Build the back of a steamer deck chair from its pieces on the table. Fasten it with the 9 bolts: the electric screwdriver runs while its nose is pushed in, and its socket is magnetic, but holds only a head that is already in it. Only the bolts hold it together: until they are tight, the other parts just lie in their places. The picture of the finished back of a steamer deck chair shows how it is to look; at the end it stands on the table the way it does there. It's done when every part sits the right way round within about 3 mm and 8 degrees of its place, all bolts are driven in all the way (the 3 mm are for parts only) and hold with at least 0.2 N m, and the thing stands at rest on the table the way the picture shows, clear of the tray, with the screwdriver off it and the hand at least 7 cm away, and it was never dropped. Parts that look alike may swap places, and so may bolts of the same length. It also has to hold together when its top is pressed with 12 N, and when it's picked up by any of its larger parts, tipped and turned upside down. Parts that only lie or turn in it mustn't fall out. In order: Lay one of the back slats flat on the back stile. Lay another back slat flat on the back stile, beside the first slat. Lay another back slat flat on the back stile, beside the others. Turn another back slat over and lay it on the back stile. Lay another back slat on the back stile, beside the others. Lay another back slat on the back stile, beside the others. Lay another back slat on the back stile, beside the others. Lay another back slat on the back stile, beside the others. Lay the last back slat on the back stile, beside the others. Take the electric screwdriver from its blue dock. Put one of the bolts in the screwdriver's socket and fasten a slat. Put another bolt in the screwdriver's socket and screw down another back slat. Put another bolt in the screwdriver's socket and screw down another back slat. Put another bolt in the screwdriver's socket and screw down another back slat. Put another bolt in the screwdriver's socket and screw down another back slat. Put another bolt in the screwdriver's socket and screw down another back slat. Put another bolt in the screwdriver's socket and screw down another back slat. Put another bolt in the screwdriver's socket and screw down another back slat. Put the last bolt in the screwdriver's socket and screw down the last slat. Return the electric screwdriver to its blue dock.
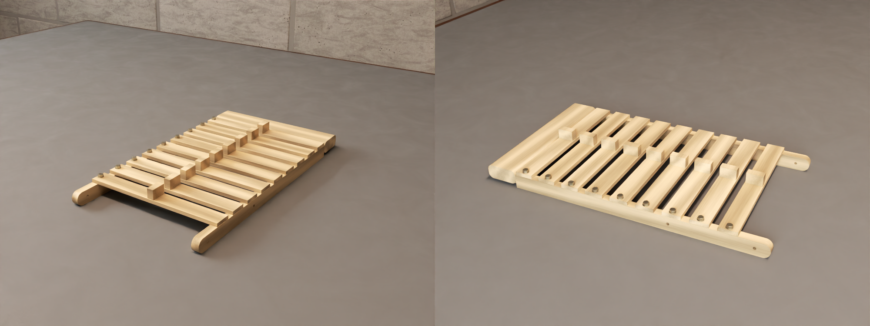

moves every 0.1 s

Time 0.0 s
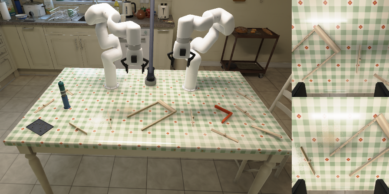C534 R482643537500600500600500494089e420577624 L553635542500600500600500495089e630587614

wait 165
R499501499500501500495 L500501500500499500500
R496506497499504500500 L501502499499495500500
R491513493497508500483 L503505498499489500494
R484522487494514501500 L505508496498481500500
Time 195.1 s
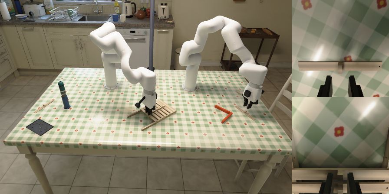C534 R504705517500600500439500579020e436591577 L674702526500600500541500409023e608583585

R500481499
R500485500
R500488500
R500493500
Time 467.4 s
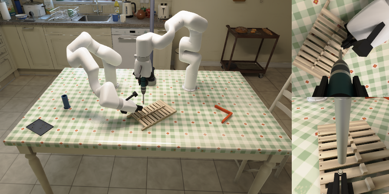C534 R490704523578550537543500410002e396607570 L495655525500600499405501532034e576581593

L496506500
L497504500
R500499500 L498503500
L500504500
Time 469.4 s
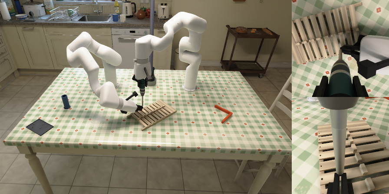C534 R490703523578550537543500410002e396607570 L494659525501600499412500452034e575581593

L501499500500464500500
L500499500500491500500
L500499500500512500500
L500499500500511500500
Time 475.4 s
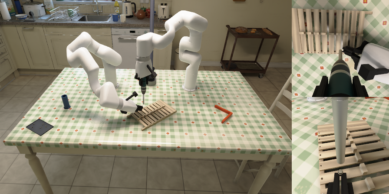C534 R490704523578550537543500410002e396607570 L495656525500600499423500436034e576580595

L495503498
L495504498
L497504499
R500499500 L499503500
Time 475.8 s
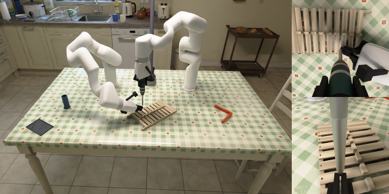C534 R490704523578550537543500410002e396607570 L494658525500600499423500436034e575581593

L500503500
L500503500
L500502500
hold
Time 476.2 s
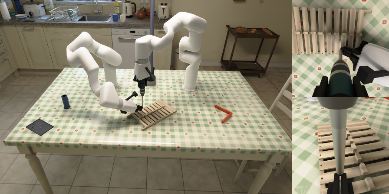C534 R490703523578550537543500410002e396607570 L494659525500600499423500436034e575581593

hold
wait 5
L500500500500513500500
L500500499500531500500
L500500499500543500500
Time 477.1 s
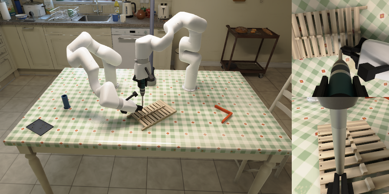C534 R490703523578550537543500410002e396607570 L494659525500600499411500454034e575581593

L500500500500546499500
L500499500500547499500
L499499500500547499500
L499499499501545500500
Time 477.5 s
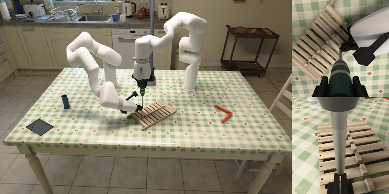C534 R490703523578550537543500410002e396607570 L494659525501600499403501523034e575581592

L500500500
L500500500500496500500
L500499501500486500500
L500499500
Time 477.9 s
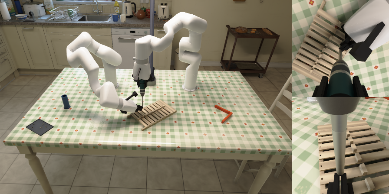C534 R490703523578550537543500410002e396607570 L493659525501600499406501534034e575581592

L500499500500498500500
hold
hold
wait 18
R500501500500500500514
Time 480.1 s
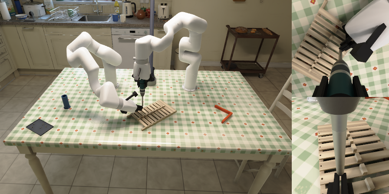C534 R490703523578550537543500410002e396607570 L493659525501600499405501532034e575581592

R500501500500500500505
hold
hold
hold
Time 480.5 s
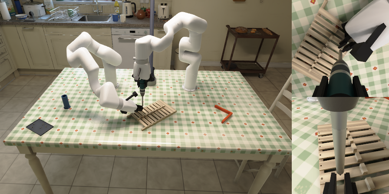C534 R490704523578550537543500410011e396607569 L493659525501600499405501532034e575581592

R501502500 L500498500
R501506500 L500496500
R501509500 L501496502
R500509499 L502496505
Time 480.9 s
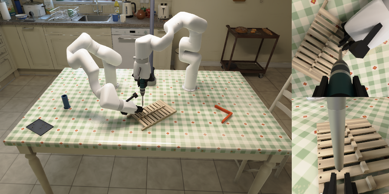C534 R490706523578550537543500410011e396608568 L494658525501600499405501532034e575581592

R500507499 L502499509
R500505500 L500500513
R500504500 L498503515
L496507515
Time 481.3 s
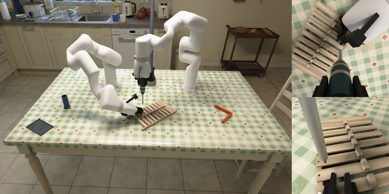C534 R490708523578550537543500410011e396610567 L494660531501600499405501532034e577580595

R500502500 L495510511
R500503500 L494510508
L497511505
L499510502
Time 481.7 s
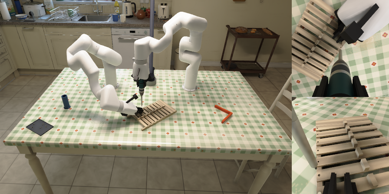C534 R490708523578550537543500410011e395610567 L492664534501600499405501532034e576580596

L500506500
R500503500 L500504500
hold
hold
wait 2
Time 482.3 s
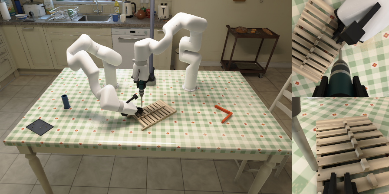C534 R490708523578550537543500410011e395610567 L492666534501600499405501532034e576580595

Re488511500
hold
hold
hold
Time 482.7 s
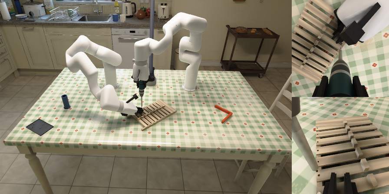C534 R490708523578550537543500410011e392612567 L492666534501600499405501532034e576580595

hold
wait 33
L499501499
L499504497501500500500
L500505497
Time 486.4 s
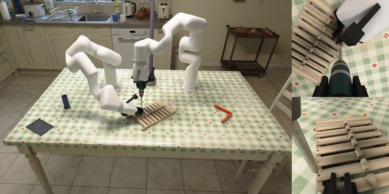C534 R490708523578550537543500410011e392613567 L492667533501600500405501532034e576580594

L500504498
L500502500
L500502501
L500501500
